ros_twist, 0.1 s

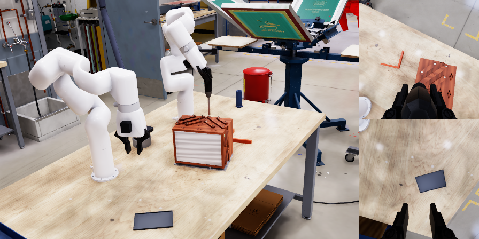R 400 -451 290, 0 0 -100, 92 40 0, 34. L 378 87 405, 44 24 -86, 48 -88 0, 34. Camera 1299 -1315 907, -57 73 -39, 80 59 -7

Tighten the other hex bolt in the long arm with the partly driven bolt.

right_twist: {linear: {x: 0.000, y: -0.001, z: 0.000}, angular: {x: 0.00, y: 0.00, z: 0.00}}
right_gripper: {position: 0.034}
left_twist: {linear: {x: -0.001, y: 0.000, z: -0.014}, angular: {x: 0.00, y: 0.00, z: 0.00}}
left_gripper: {position: 0.000}
